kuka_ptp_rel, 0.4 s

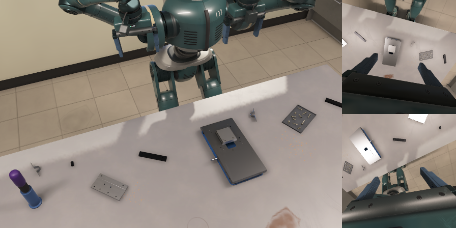R joints 5 123 33 105 -41 106 -130, 298 -327 464, 4 9 -99, -27 -96 -10, 110. L joints 122 15 -72 86 -58 115 -96, 350 26 465, 0 0 -100, 0 100 0, 110. Torso joints 355. Base. Camera 1117 -523 1091, -62 23 -75, 36 93 0

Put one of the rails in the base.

R: PTP_REL {A1 9.49, A2 -7.19, A3 -13.66, A4 0.76, A5 -2.99, A6 -4.51, A7 15.89}
L: PTP_REL {A1 -0.04, A2 0.05, A3 -0.01, A4 0.13, A5 -0.01, A6 -0.06, A7 0.05}
